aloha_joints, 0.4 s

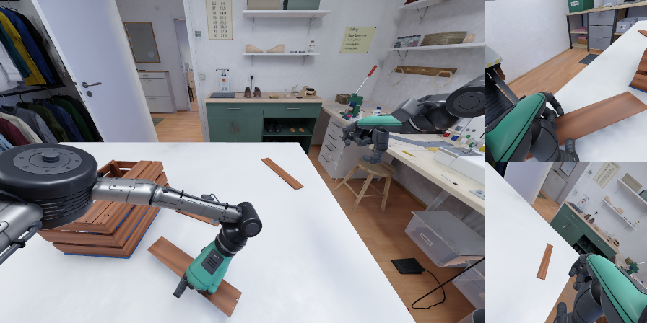R joints 75 74 -43 110 77 -68 18, 555 -307 1053, 16 5 -99, 95 25 17, 32, tips 16 15 108, 15 79 109, 6 44 74, -10 40 66, -21 39 60. L joints 103 16 -118 100 104 -104 -120, 369 127 799, 22 38 -90, 86 -51 0, 28, tips 16 -18 107, 16 -77 108, 7 -45 62, -10 -43 56, -22 -41 51. Torso joints 206. Base. Head 0 23. Camera 170 0 1274, 84 0 -54, 0 -100 0
[1.789, 0.273, -2.061, 1.741, 1.817, -1.813, -2.094, 0.29, 0.016, -0.018, 0.107, 0.016, -0.077, 0.108, 0.007, -0.045, 0.062, -0.010, -0.043, 0.056, -0.022, -0.041, 0.051, 1.303, 1.294, -0.755, 1.916, 1.342, -1.192, 0.316, 0.33, 0.016, 0.015, 0.108, 0.015, 0.079, 0.109, 0.006, 0.044, 0.074, -0.010, 0.040, 0.066, -0.021, 0.039, 0.060, 0.206, 0.000, 0.000, 0.000, 0.000, 0.400]

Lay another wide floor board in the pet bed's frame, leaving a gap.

[1.790, 0.270, -2.056, 1.738, 1.817, -1.811, -2.087, 0.13, 0.016, -0.024, 0.105, 0.017, -0.071, 0.106, 0.007, -0.045, 0.062, -0.010, -0.042, 0.056, -0.021, -0.041, 0.051, 1.303, 1.294, -0.755, 1.916, 1.342, -1.192, 0.316, 0.33, 0.015, 0.015, 0.108, 0.015, 0.079, 0.109, 0.006, 0.044, 0.074, -0.010, 0.041, 0.065, -0.021, 0.039, 0.060, 0.206, 0.000, 0.000, 0.000, 0.001, 0.400]
